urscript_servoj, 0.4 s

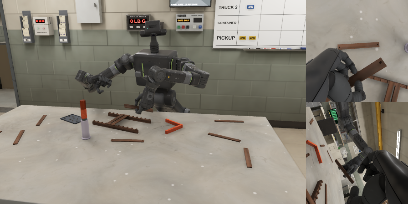R joints 49 47 -25 104 125 -59 -89, 504 -121 191, 45 69 -57, -35 72 59, 18, tips 17 24 106, 17 70 108, 7 44 74, -10 40 66, -21 39 60. L joints 95 38 -72 74 92 -81 87, 621 150 151, -20 -74 -64, -63 -40 67, 8, tips 18 -31 106, 18 -63 107, 6 -45 63, -10 -43 56, -22 -41 51. Torso joints 180. Base. Camera 1776 809 618, -86 -41 -31, -43 90 -1
servoj([0.8492, 0.8122, -0.4340, 1.8096, 2.1781, -1.0303, -1.5537]) # right
rq_move(208) # right
set_thumb([0.017, 0.024, 0.106]) # right
set_index([0.017, 0.070, 0.108]) # right
set_middle([0.007, 0.044, 0.074]) # right
set_ring([-0.010, 0.040, 0.066]) # right
set_little([-0.021, 0.039, 0.060]) # right
servoj([1.6544, 0.6673, -1.2623, 1.2928, 1.6012, -1.4093, 1.5223]) # left
rq_move(234) # left
set_thumb([0.018, -0.031, 0.106]) # left
set_index([0.018, -0.063, 0.107]) # left
set_middle([0.006, -0.045, 0.063]) # left
set_ring([-0.010, -0.043, 0.056]) # left
set_little([-0.022, -0.041, 0.051]) # left
set_torso([0.180])
set_base([0.000, 0.000, 0.0000])

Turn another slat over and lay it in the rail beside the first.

servoj([0.7692, 0.7707, -0.3089, 1.7716, 2.3071, -1.0884, -1.7085]) # right
rq_move(209) # right
set_ring([-0.010, 0.040, 0.065]) # right
set_little([-0.021, 0.039, 0.059]) # right
servoj([1.5884, 0.6157, -1.1685, 1.3424, 1.7796, -1.3071, 1.5344]) # left
rq_move(255) # left
set_thumb([0.018, -0.038, 0.103]) # left
set_index([0.019, -0.056, 0.104]) # left
set_ring([-0.010, -0.043, 0.055]) # left
set_little([-0.021, -0.041, 0.052]) # left
set_base([0.000, 0.000, -0.0003])
